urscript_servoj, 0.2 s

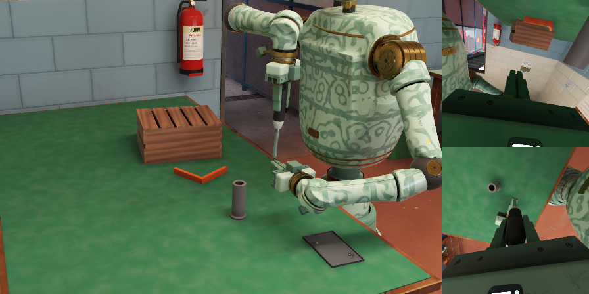R joints 110 -9 -88 85 139 -111 10, 365 128 333, 0 0 -100, -87 -50 0, 31. L joints 11 41 -26 96 154 -78 103, 369 129 152, 0 -100 0, 100 0 0, 2. Torso joints 339. Base. Camera 1082 1272 741, -39 -84 -37, -91 42 2
servoj([1.9258, -0.1652, -1.5357, 1.4761, 2.4260, -1.9347, 0.1815]) # right
rq_move(183) # right
servoj([0.1846, 0.7123, -0.4578, 1.6835, 2.6903, -1.3645, 1.8028]) # left
rq_move(251) # left
set_torso([0.339])
set_base([0.000, 0.000, 0.0000])

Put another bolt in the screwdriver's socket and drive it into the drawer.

servoj([1.9187, -0.1663, -1.5396, 1.4783, 2.4178, -1.9306, 0.1812]) # right
rq_move(254) # right
rq_move(247) # left
